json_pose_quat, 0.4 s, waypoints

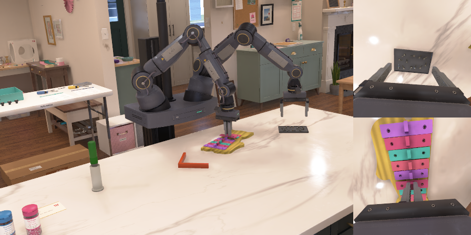R 375 88 804, 0 0 -100, -94 -35 0, 7. L 495 436 852, 0 0 -100, -71 -71 0, 110. Base. Camera 1759 -1112 1434, -80 52 -28, 56 83 -7
{"right": {"position": [0.375, 0.088, 0.804], "rotation": [0.002, 0.823, -0.568, 0.000], "gripper": 0.007}, "left": {"position": [0.495, 0.436, 0.852], "rotation": [0.002, -0.924, 0.382, -0.001], "gripper": 0.110}, "base": [0.000, 0.000, 0.000]}

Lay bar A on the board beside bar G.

{"right": {"position": [0.376, 0.088, 0.795], "gripper": 0.000}, "left": {"position": [0.496, 0.437, 0.851]}}
